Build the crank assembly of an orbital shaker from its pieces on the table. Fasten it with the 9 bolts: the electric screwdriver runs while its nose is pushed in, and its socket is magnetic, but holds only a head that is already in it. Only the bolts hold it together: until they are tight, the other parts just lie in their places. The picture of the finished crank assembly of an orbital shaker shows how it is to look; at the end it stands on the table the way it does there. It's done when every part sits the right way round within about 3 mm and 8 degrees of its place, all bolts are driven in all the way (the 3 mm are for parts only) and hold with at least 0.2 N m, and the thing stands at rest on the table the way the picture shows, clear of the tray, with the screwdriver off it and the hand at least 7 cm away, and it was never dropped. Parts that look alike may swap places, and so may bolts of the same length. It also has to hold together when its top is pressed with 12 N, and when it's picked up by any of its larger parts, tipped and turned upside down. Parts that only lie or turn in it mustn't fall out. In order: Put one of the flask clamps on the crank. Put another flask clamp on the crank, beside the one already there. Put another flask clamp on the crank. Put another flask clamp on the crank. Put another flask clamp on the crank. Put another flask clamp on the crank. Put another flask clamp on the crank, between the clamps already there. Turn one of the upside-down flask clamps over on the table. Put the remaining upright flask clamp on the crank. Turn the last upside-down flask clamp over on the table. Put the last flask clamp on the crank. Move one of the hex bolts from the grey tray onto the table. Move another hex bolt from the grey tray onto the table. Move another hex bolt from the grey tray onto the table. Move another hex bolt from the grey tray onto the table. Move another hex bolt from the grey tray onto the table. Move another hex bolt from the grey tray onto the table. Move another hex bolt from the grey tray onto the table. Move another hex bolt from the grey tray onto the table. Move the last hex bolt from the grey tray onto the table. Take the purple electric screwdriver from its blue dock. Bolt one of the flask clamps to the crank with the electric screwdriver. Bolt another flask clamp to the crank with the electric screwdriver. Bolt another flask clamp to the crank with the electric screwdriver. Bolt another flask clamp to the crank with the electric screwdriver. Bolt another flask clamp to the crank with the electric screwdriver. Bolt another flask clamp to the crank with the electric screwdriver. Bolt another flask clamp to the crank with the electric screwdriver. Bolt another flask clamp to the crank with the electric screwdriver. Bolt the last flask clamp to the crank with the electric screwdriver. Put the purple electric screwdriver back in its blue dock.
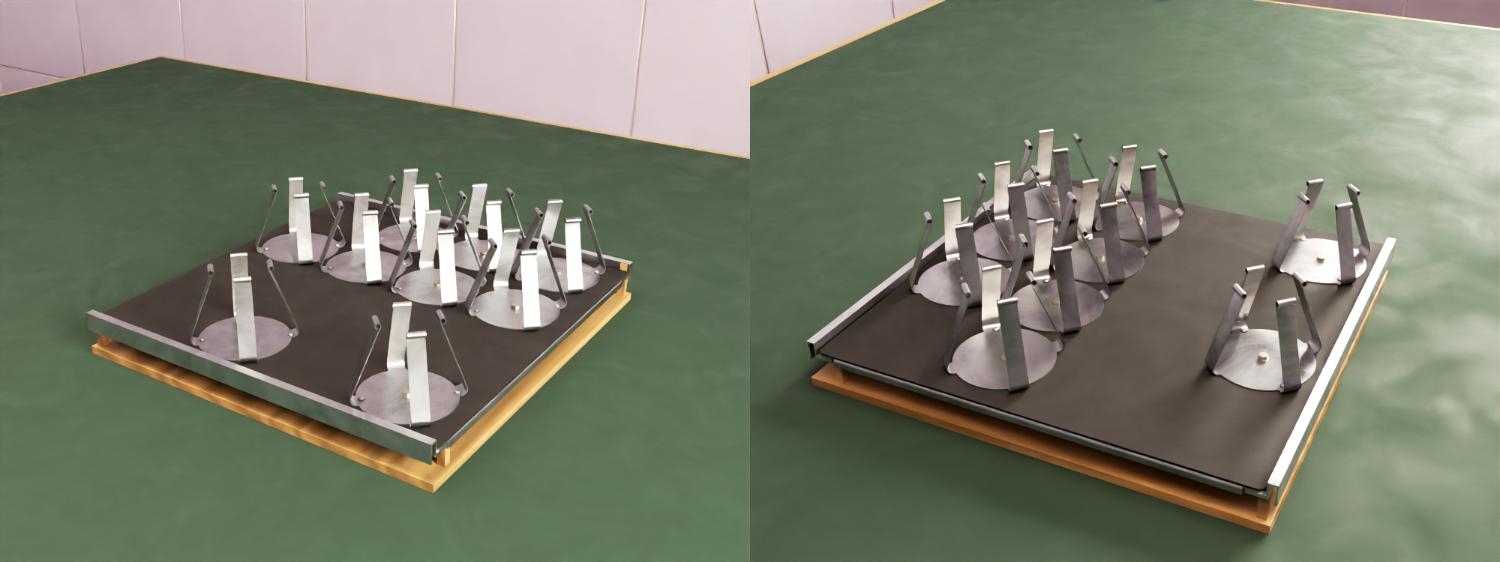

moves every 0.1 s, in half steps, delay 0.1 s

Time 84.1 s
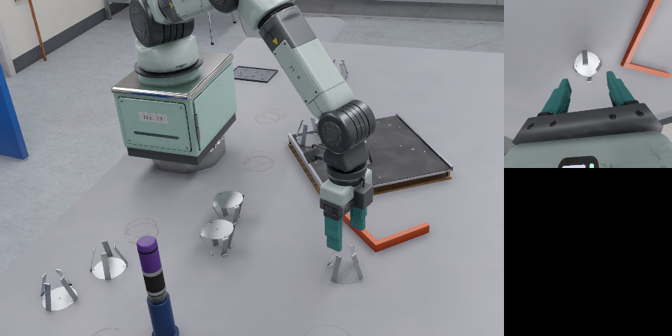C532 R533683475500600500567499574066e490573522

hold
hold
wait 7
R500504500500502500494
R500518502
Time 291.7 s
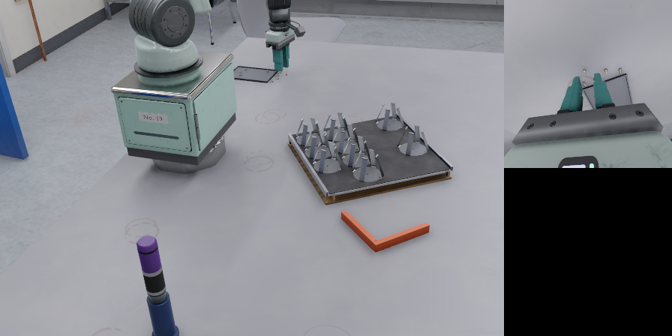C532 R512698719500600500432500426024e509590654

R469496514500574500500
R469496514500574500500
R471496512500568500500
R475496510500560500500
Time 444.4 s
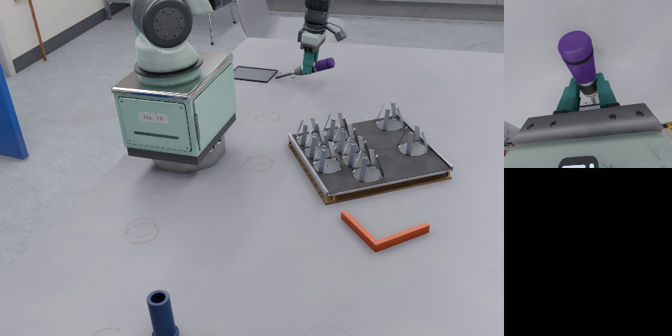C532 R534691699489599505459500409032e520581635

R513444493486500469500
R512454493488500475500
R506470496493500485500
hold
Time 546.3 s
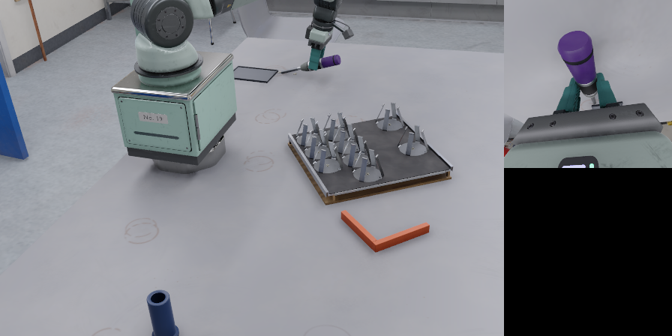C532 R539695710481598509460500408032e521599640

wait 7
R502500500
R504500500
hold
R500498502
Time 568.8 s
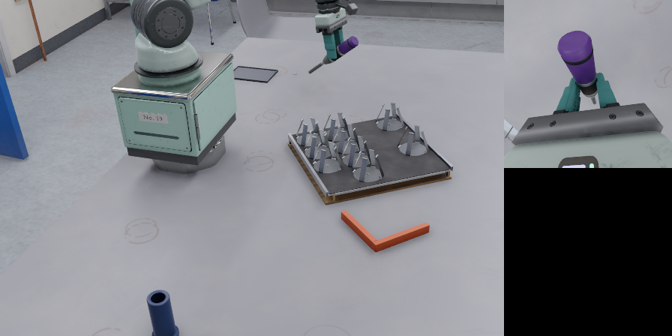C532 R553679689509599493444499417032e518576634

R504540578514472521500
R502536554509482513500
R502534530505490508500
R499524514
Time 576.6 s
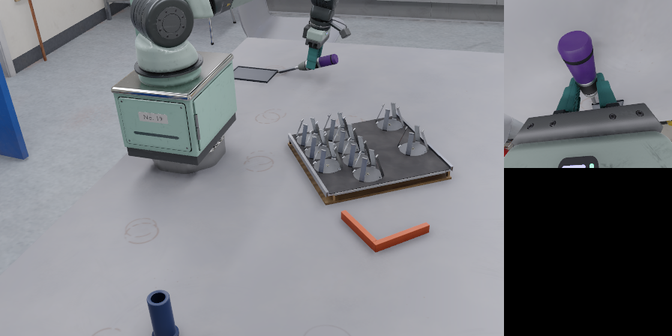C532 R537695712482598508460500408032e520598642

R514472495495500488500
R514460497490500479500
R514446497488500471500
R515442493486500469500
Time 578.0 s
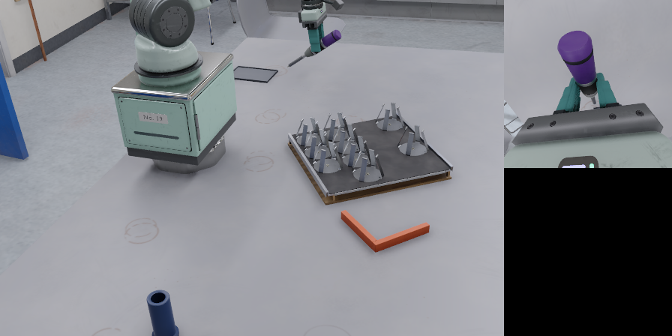C532 R542680710510599496460500408032e511580647

hold
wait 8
R500494496500502498500
R499486484498506494500e499482492
R498478468495514490500
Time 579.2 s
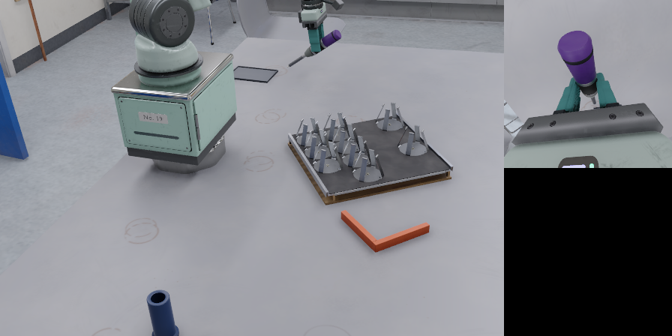C532 R542680709511599496459501409032e511578646

R493472440491522487500
R492468416489528483500
R488466399486532481500
R486466391484534481500
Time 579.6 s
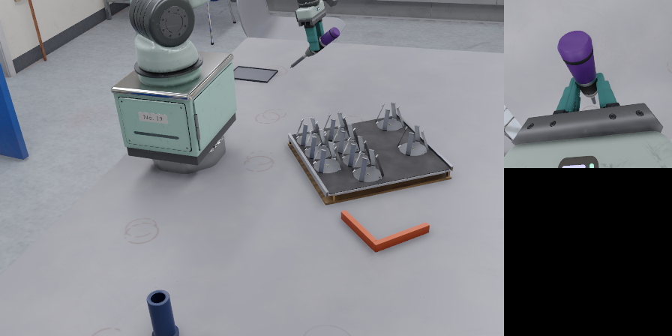C532 R541675699518598489448500415032e508569644

R485464389483534481500
R487464387481534481500
R485462389481534483500
R486462391479534486500
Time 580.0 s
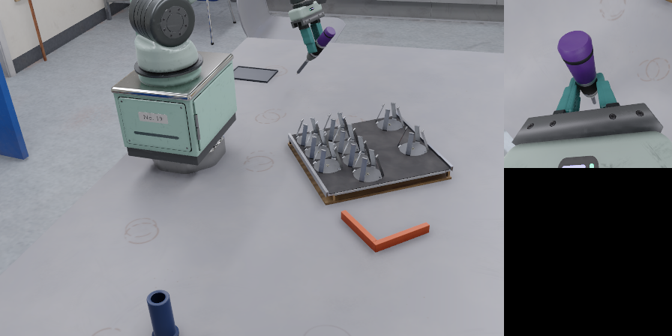C532 R538668673527592471427500432032e499553639

R486462393479534486500
R486464393477536488500
R484462393477536488500
R482462391475534490500
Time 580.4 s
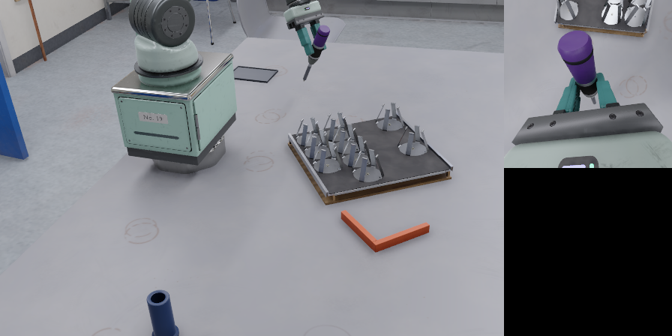C532 R536660651526583452412500452032e494546636

R482462391475534492500
R482462391475534492500
R481462389475534494500
R479462387474534496500
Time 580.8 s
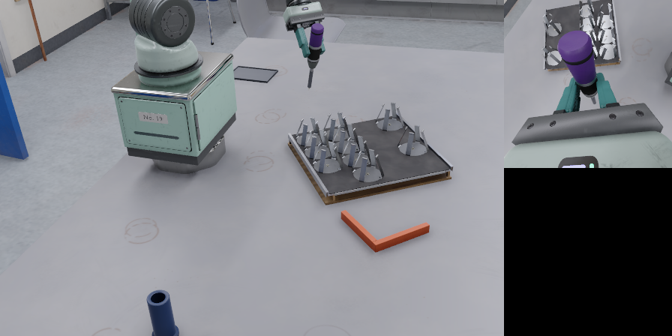C532 R533654632519574435404500471032e493543633

R479462387474536498500
R478464391474534498500
R478472397474532500500
R479488407476530500500
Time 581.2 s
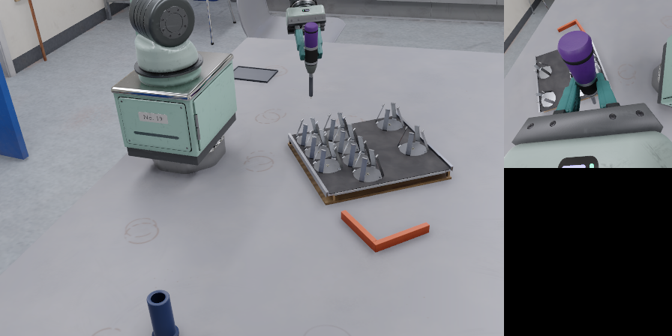C532 R529647609504561421400500495032e494541628

R485514433484522501500
R489536457490514501500
R494550480494508502500
R498554494
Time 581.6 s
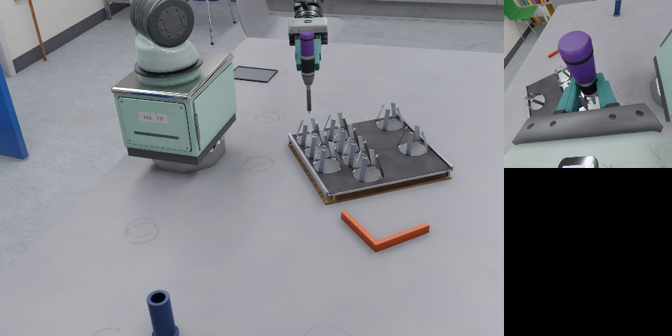C532 R525649593489550414401500512032e501547627

R502546500
R502530502
hold
R500504502
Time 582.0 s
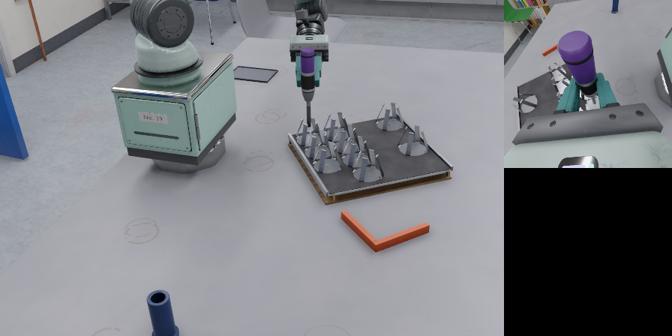C532 R525658593488550414401499513032e506553630

hold
hold
hold
hold
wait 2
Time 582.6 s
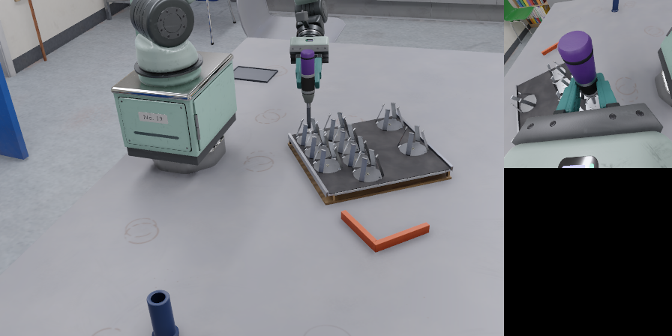C532 R525658593488550414401499513032e506553630

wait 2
R500504500
R500520504
R502530504
R500528504
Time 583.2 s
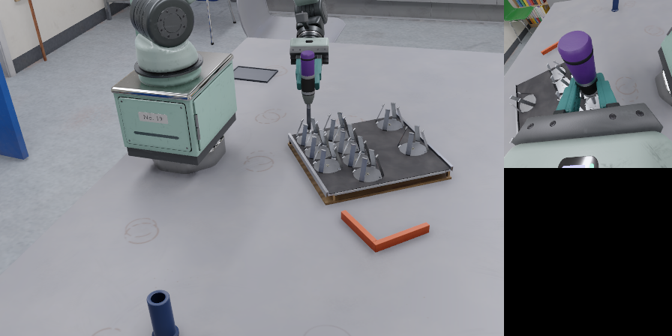C532 R525660593488550414401499513032e506554630

R500520500
R498516500
R500512500
R500506500
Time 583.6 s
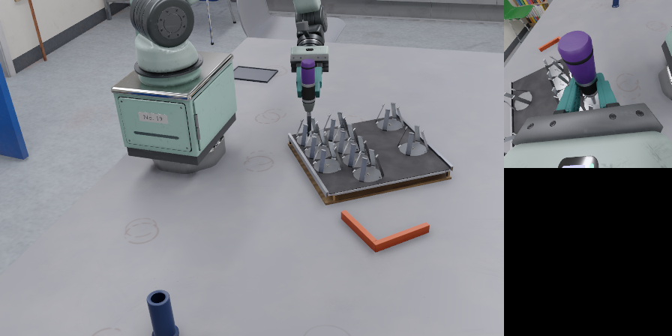C532 R525665594488550414401499513032e509558632

R500502500
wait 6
R500500500
R502502500
R504502500
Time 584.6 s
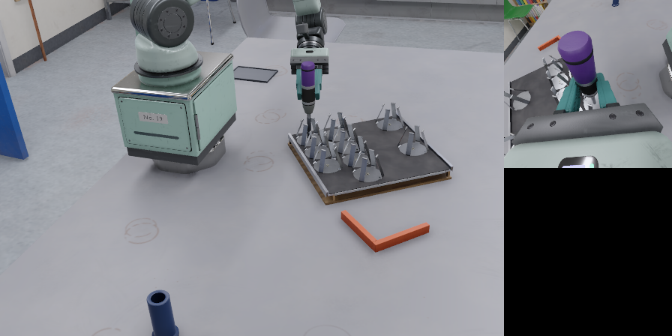C532 R525666594488550414401499513032e509559632

R504502502
R502502504
R498504506
R496504502
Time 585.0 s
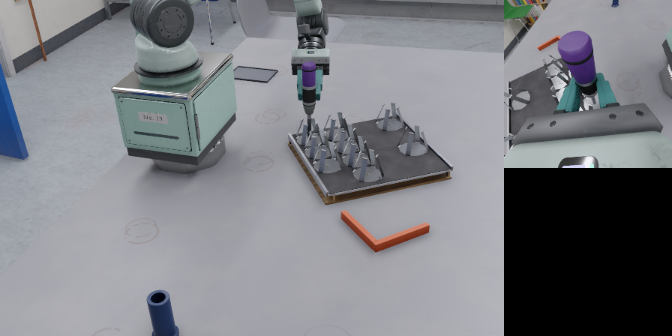C532 R526666594488549414401499514032e510560633

R494502498
R498500496
R500502496
R504502498
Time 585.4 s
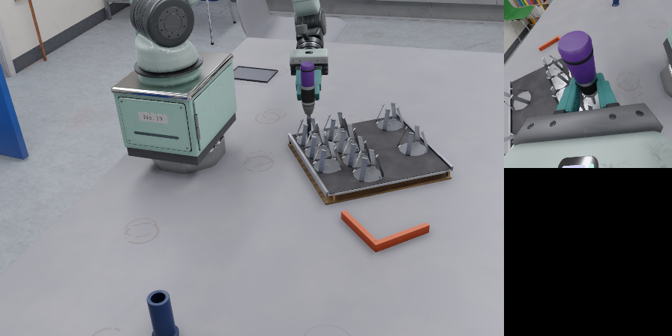C532 R525666594489550414401500513032e509560633

R504502500
R502502502
R500502504
R498502502
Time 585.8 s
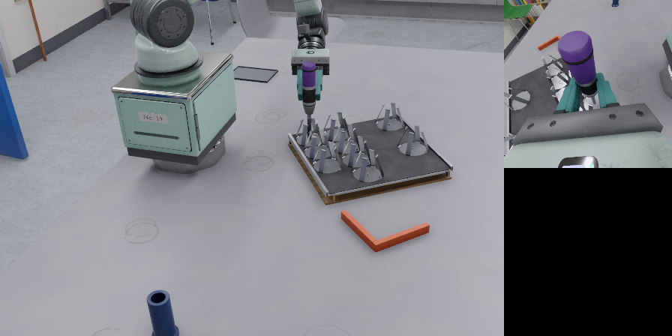C532 R526666594488549414401499513032e510560633

R496502500
R498502500
R500502500
hold
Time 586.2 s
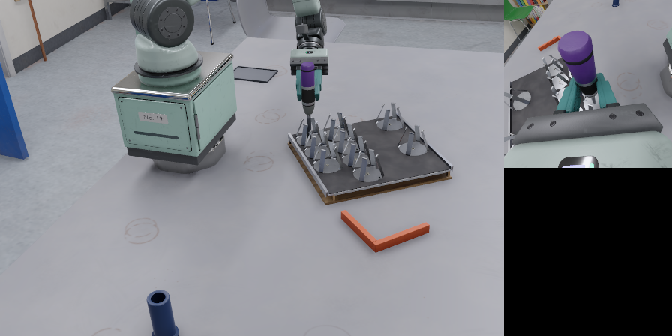C532 R525666594488549414401500513032e509560633

hold
R500502500
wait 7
R500504500
R500506500
hold
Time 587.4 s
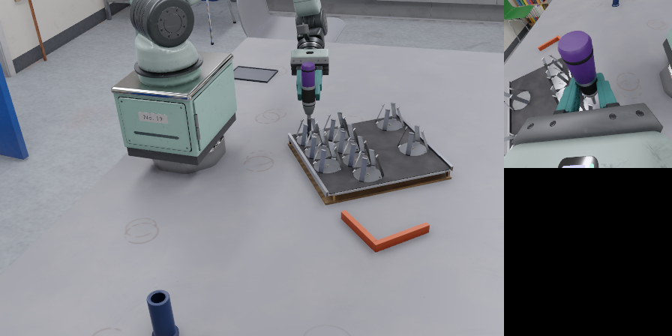C532 R525667594488549414401499513032e510560633

hold
R500506500
hold
R500504500
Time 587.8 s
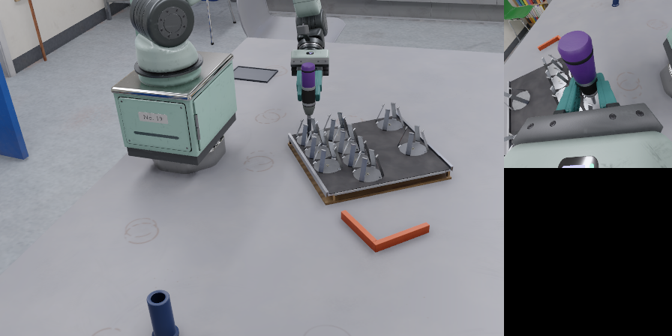C532 R525667594488549414401499513032e510560633

hold
R500504500
R500506500
hold
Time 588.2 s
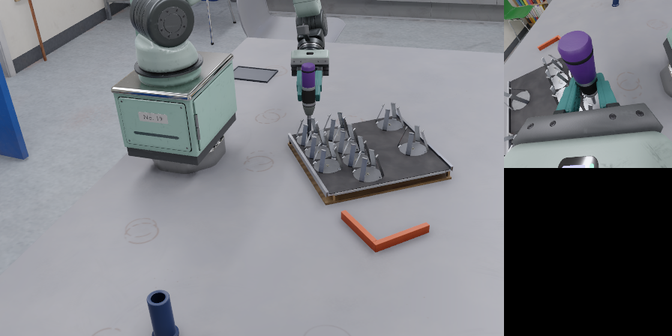C532 R525667594488549414401499513032e510561633

hold
hold
R500506500
hold
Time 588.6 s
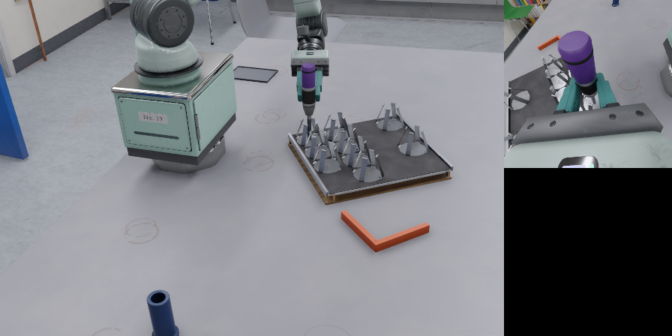C532 R525667594488549414401499513032e510561633

hold
hold
hold
R500506500
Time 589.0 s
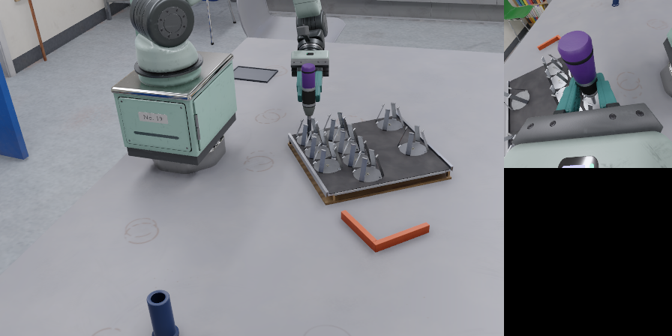C532 R525667594488549414401499513032e510561633

hold
hold
hold
R500506500
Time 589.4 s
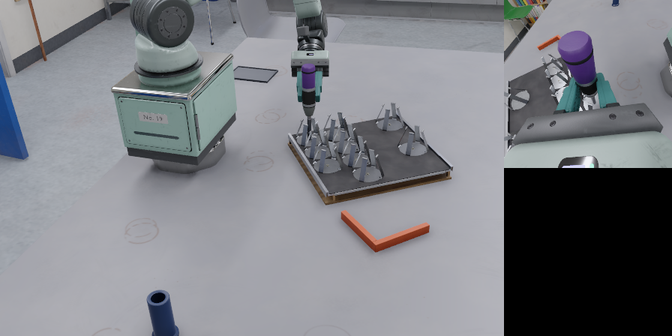C532 R525668594488549414401499513032e510561633

hold
hold
hold
hold
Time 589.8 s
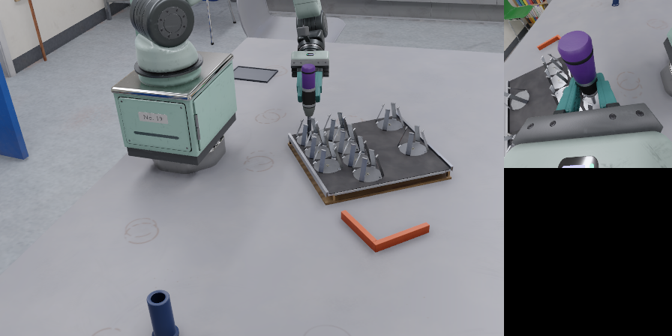C532 R525668594488549414401499513032e510561633

hold
hold
R498506498
hold
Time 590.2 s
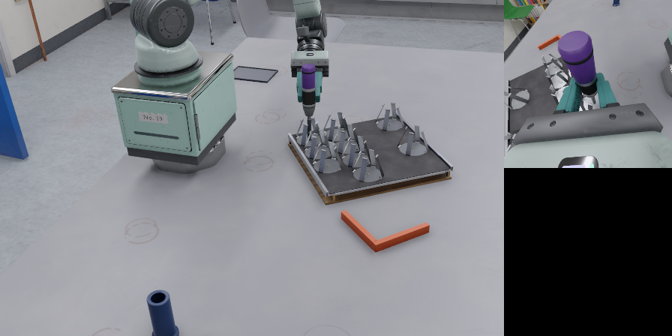C532 R526668594488549414401499513032e510561633

hold
R500504500
hold
Re507502491
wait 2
